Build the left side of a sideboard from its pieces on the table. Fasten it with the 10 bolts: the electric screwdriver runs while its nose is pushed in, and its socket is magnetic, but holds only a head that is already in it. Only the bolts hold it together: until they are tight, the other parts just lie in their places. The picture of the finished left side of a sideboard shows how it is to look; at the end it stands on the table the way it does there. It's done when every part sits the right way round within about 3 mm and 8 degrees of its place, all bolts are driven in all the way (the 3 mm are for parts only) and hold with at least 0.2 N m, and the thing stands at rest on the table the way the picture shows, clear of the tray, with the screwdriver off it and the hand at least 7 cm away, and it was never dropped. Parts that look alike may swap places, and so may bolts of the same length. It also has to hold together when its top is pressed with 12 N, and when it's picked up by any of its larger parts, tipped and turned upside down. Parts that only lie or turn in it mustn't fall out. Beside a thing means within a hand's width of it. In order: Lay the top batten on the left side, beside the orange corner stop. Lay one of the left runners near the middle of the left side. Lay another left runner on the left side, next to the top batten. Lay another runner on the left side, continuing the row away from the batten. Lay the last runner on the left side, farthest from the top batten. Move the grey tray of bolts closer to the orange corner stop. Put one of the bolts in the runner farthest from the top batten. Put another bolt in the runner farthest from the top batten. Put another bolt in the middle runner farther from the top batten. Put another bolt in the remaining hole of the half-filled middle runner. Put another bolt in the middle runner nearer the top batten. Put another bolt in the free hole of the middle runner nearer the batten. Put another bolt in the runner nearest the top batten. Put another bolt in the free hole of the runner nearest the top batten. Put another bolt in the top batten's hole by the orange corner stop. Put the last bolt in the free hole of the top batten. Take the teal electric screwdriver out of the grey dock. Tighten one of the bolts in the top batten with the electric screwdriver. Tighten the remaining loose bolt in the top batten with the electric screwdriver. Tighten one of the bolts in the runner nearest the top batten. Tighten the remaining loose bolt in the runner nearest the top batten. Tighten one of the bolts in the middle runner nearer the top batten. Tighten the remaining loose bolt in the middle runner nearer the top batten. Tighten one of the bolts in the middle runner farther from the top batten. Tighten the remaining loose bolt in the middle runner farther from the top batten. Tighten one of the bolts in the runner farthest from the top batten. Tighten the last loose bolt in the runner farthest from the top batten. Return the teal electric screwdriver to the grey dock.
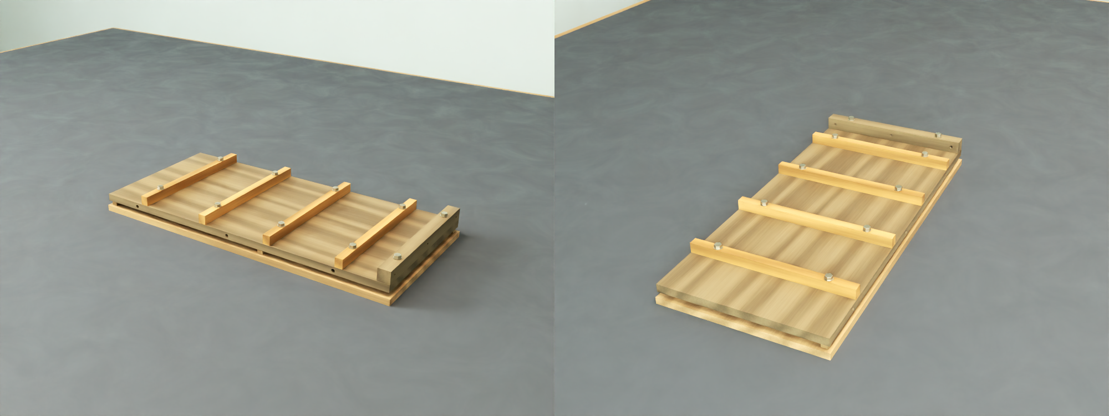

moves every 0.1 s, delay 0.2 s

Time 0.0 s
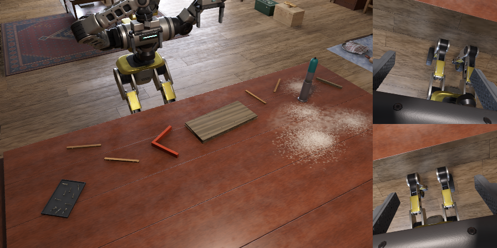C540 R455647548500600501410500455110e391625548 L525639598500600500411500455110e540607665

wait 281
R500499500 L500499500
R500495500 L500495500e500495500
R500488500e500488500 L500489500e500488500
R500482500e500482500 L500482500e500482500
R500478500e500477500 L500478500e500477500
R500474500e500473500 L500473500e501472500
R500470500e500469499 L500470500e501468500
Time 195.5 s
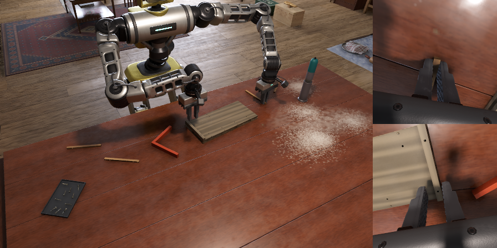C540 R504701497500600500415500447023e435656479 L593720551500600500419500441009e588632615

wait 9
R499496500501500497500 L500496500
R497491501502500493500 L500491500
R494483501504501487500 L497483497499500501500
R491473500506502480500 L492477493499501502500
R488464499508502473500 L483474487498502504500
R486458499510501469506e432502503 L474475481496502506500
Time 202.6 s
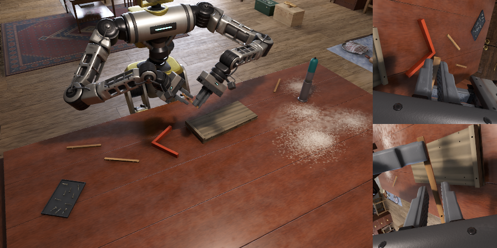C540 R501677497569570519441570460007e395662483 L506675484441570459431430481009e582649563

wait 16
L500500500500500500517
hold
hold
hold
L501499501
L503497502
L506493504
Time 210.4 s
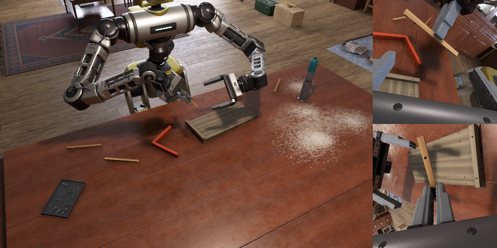C540 R501677497569570519441570460006e395662483 L519676503405527485475461588110e580665583

R501501500498498500500 L513505512507496495500
R502502501495495500500 L522507520512493492500
R505505502489489501500 L530510527516491490500
R508507503483482501500 L536513533519490488500
R511510504478476502500 L538514535520488488500
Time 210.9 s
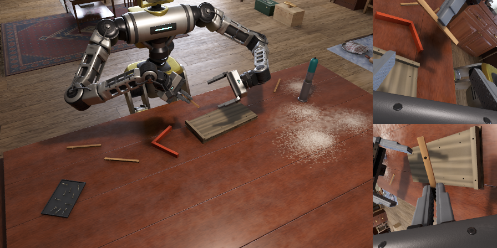C540 R501677497568571519443567453006e396662483 L526679510409538482464452580110e583659590

R511511505475472502500 L538513535520487487500
R512512505474469503500 L538512535519486487500
R513512505474468503500 L540512536518485487500
R513512505476467503500 L541512536517483487500
R513512505477466503500 L541512536516482488500
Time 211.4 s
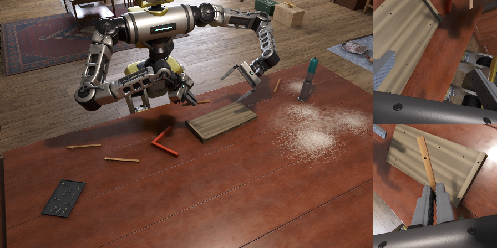C540 R507683500555582517477534409006e407659478 L547686529426564480435440547110e588641609

R513512505478465504500 L540512536515482488500
R513512505480465505500 L541511536514481487500
R513512505481464505500 L542510536513480487500e488464518
R513512505482463504500 L542510535512479487500
R513511505484462505500 L542510535511478487500
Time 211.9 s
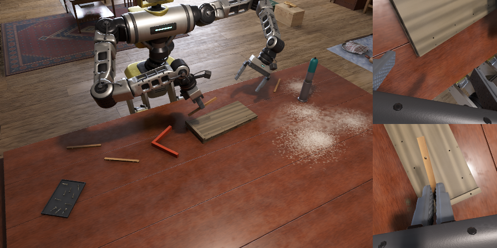C540 R515690502539591513539496408006e423654475 L569692548451585480413451503110e584618623

R513511505485462506500 L540511536510478487500
R513511505486462506500 L540510536508478487500
R512511505488461506500 L540509537506477487500
R512511505490461506500 L541509537505477486500
R513512505491461507500 L542509536504477486500
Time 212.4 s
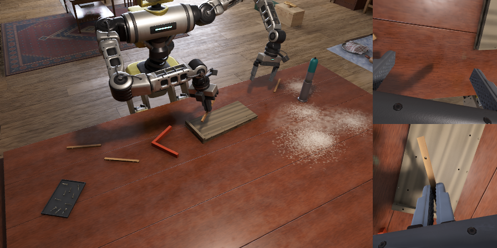C540 R522696505522597508590482460006e440647477 L592698568481597482412475459110e577603629

R515512504492461507500 L540509534502478487500
R516511503493461507500 L535508531502480488500
R515512502495466506500 L527506524501485491500
R513515502496474505500 L518504516501490494500
R508517501498483504500 L510502509501494497500
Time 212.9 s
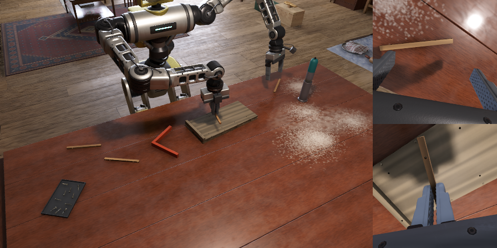C540 R529703508505600503594494532006e456643484 L612702586511598486433497426110e574595629

R504517500499491502500
R502514499 L500500500500500499500
R501510499
R501506500
R500502500
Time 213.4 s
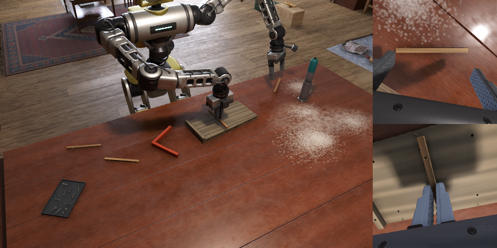C540 R533711508500600501585500552006e464645490 L616703589517598487438500421110e574594628

R500500500500499500500
hold
hold
hold
hold
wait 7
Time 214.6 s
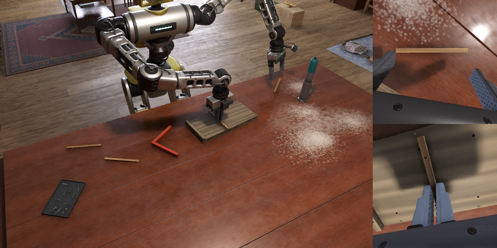C540 R533712508500600501585500553006e464646490 L616703589517598487438500422110e574594628

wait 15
R499500500
R495503502
R492506503499499501500e494508498
R493506503
hold
hold
hold
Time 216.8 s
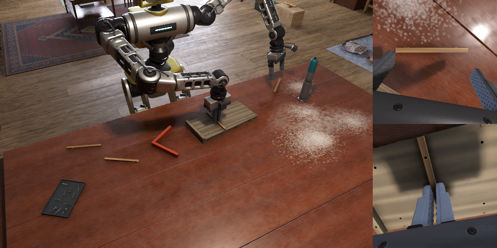C540 R530714509499600500584501554006e462648489 L616703589517598487438500422110e574594628

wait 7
R499500500
hold
hold
hold
hold
hold
hold
R500500500501500499500
R500500500501500498500e496506499
hold
hold
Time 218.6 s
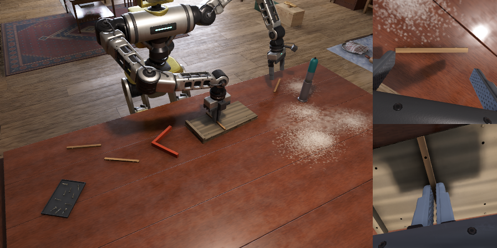C540 R530714509500600501584500554006e461649489 L616703589517598487438500422110e574594628

hold
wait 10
R500501500 L500501500
R500504500 L500503500
R500506500 L500506500
R500507501e500508500 L500507500
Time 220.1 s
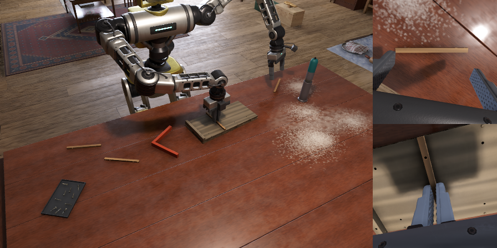C540 R530714509501600501584499554006e461650489 L616703589517598487438500422110e574594628

R500500500e500500500 L500498500e499499501
hold
hold
hold
hold
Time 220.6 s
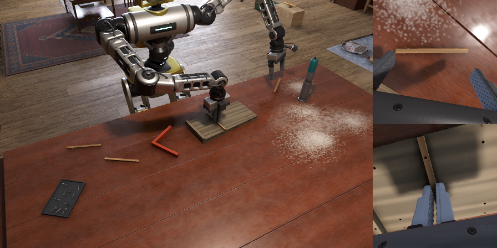C540 R530715509501600501584499554006e461650489 L616704589517598487438500422110e574594628

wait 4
R500501500
R500502500
R500503499
R501503499
R501503499500499500500
R501503500
hold
R500503501500501500500
R499503501
hold
R498503500500500500500
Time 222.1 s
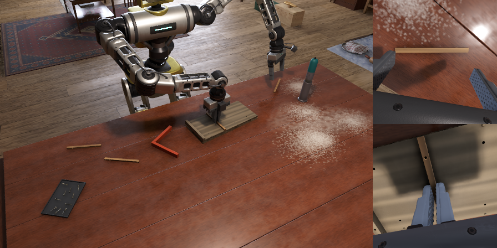C540 R530715508501600501585499553006e461650489 L616704589517598487438500422110e574594628

R499503499500499500500
hold
R501503499500500500500
R501504499500501500500
R501503500500502500500
R500503500500501500500
R500503500500500500500
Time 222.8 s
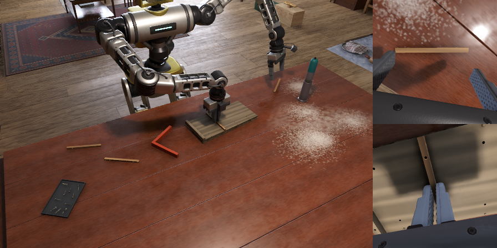C540 R530715508501600501585499553006e461650489 L616704589517598487438500422110e574594628

hold
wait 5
Re495525509
hold
hold
hold
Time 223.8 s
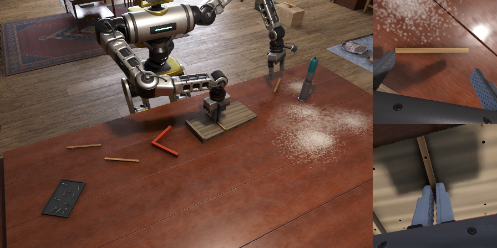C540 R530715508501600501585499553006e460656491 L616704589517598487438500422110e574594628

hold
R499502500 L500499500
R499501500 L500498500
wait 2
R500501500
hold
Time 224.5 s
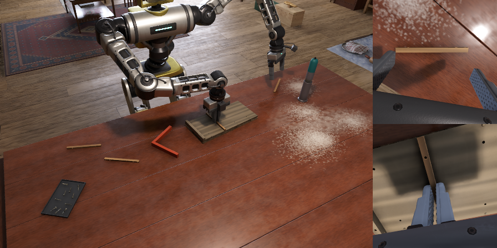C540 R530715508501600501585499553006e459656491 L616703589517598487438500422110e574594628

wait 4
R500501500500499500516
hold
R500501500500500500500
hold
hold
R500497500
R501493499
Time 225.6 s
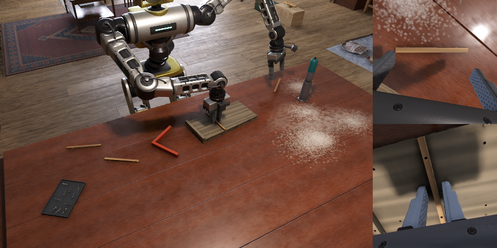C540 R530715508501600501584499554022e459656491 L616703589517598487438500422110e574594628

R502486498
R504480497
R504476495
R505475493
R504479494
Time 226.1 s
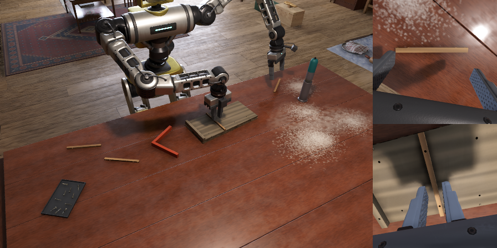C540 R531708507501600501584499554022e460654490 L616703589517598487438500422110e574594628

R504486495
R502493497
R501497499
hold
hold
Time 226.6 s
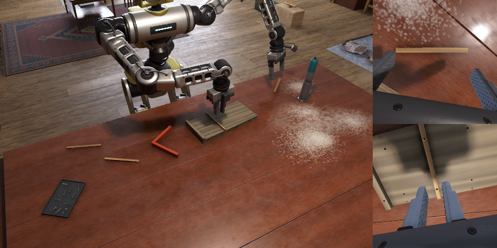C540 R533700505501600501584499554022e462649489 L616703589517598487438500422110e574594628

hold
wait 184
L500501499501503500500
L499502497502508500500
L499504494504517500500
L498507491506525501500
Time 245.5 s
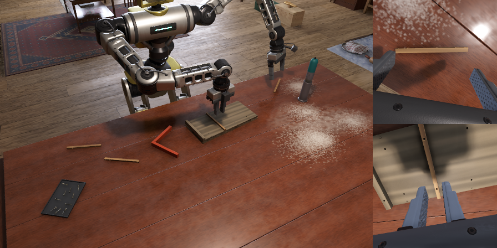C540 R533700505501600501584499554022e462649490 L616704589516598488434502425110e574595628

L497509488507533501500
L497510485507538501460
L497510485508540502460
L498510485507541502460
L498510486506540502460
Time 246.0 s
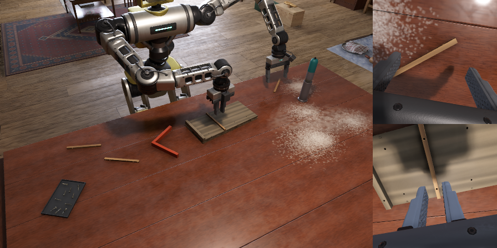C540 R533700505501600501584499554022e462649490 L614708583509599492405506471080e578601628

L498511487505538503500
L498512489504531503500
L498514492503522502500
L498515496502512501500
L499515498501505500500
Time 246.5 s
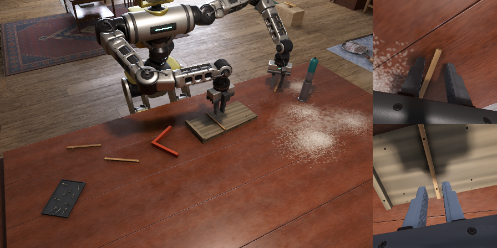C540 R533700505501600501584499554022e462649490 L613714576501600499407501536030e583613625

L500512500
L500508500
L501503500
L500501500499500500470
hold
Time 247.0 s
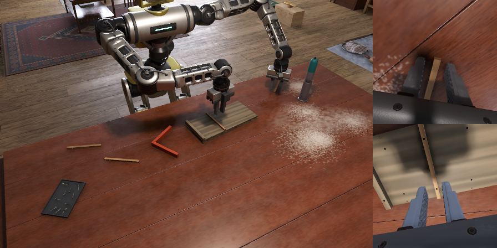C540 R533700505501600501584499554022e462649490 L613720575500600501410500543030e585619623

L500500500500500500500
hold
hold
hold
hold
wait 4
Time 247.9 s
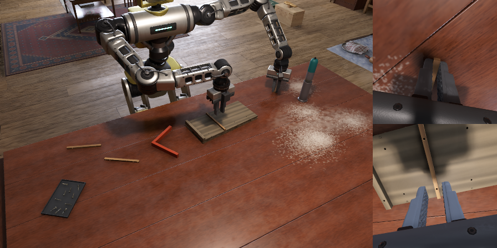C540 R533700505501600501584499554022e462649490 L613720575500600500410500543009e584619623

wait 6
R500500500500501500500 L500499500
R498499499501505499500 L500494500
R495497499501510498500 L499487498
R491495498502518496500 L497480493499499501500
R488493498504526494500 L494476486499497502500
R486491497505533493500 L490477474498495504500
R484490497507536493506 L487481463497494505500
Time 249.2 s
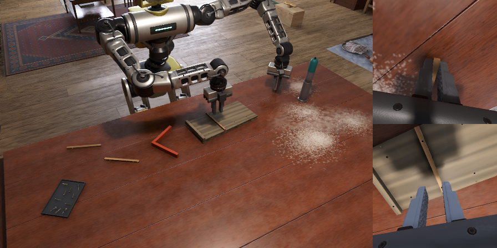C540 R530698504506600503593494535022e458650487 L612714573499600499409500542009e584616624

R484489497508538493500 L483486456497494506500
R484489497509538494500e472511493 L480489453496493507500
R484489497511537494500 L477489453496492507500
R484489497512537494500 L474488454496492507500
R483489497513537495500 L472487454497492507500
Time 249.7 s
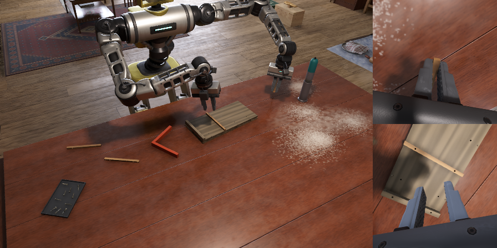C540 R521692502524597508590481460028e440659482 L602704549488599492405491530009e587627619

R483488497515537495500 L471487455497492508500
R484488497516536495500 L469488456497492508500
R484488497517535496500 L467489458497492508500
R484489497518535496500 L466488461497492508500
R484489497520534496500 L466487464497492509500
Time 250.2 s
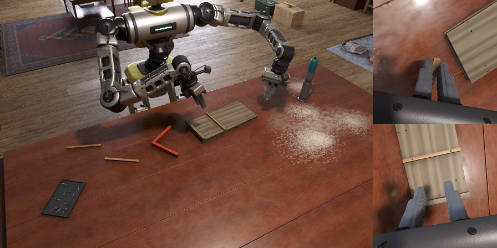C540 R511685501540591512542494409028e426667483 L586697525476596484404478516009e588643605

R484488498521533496500 L463486467497492509500
R484488498522533497500 L461486468497492509500
R484488497523532497500 L459487469498492509500
R484488497524531497500 L458487470498492509500e496511475
R484488497525530498500 L457487472498493509500
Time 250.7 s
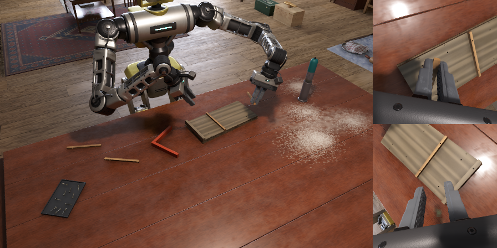C540 R504679499554583516487527405028e415673487 L568691509465591476406465504009e587650595

R485488497525529498500 L456486474498493509500
R486489497523526498500 L455487477499493510500
R488491497520521499500e489509514 L453488479499493510500
R492493498515515499500 L453489481499493509500
R495496499509509499500 L453489482499493509500
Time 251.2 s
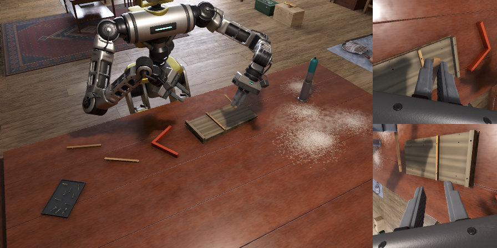C540 R495672497567571519445566448028e404681496 L541683493453582468415448492009e583658579

R497498499504504500500 L451488484499494510500
L450487486499494509500
L454489488500495508500
L460491491500496508500
L472493494500497506500
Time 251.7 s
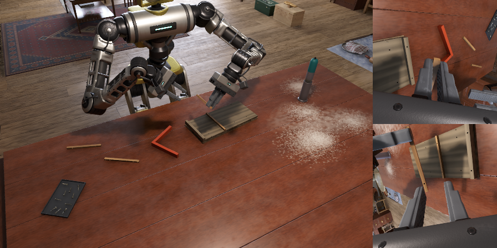C540 R493671497569569520442570459028e403681498 L517677486445574461425436484009e577663569

L483495496500498503500
L492498498
hold
hold
hold
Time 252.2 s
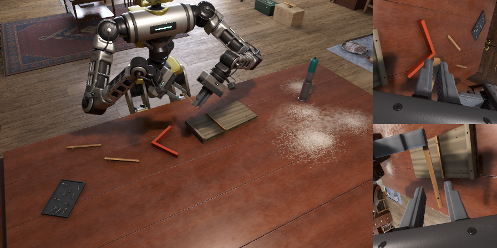C540 R493671497569569520442570459028e403681498 L506675483441570459431431481009e572665562

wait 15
R502501500
R503503499
R505505499
R508506500
R511507500
R512508499501501500500
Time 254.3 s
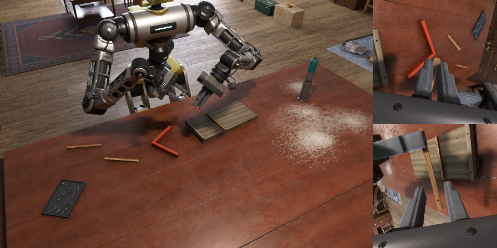C540 R494672497569569520442570459028e404682498 L506675483441570459431431481009e572666562

R510508499
R508506500
R506504500
R504502500
hold
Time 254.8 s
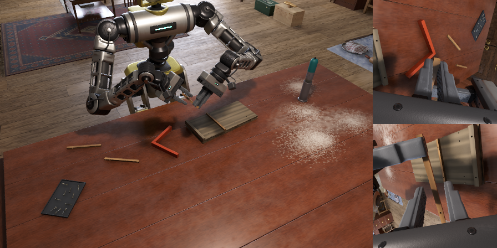C540 R500676497569569520441570460028e407683499 L506675483441570459431431481009e572665562

hold
R500500500500500500472
hold
hold
hold
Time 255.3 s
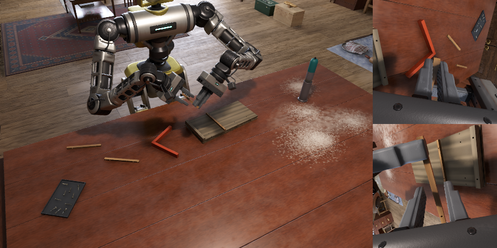C540 R501677497569569520441570460026e408683499 L506675483441570459431431481009e572666562

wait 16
L500500500500500500517
hold
hold
hold
hold
hold
hold
hold
